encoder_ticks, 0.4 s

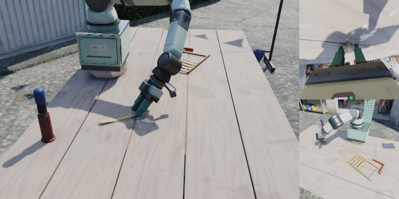R joints 8 81 -48 99 29 32 92, 224 -426 23, -53 -32 -79, 52 -86 0, 32. Camera 402 -1425 634, -11 87 -48, 99 13 0
2143,2965,1498,3176,2379,2417,3092,32

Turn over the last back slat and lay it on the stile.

2145,2970,1500,3172,2381,2418,3095,27
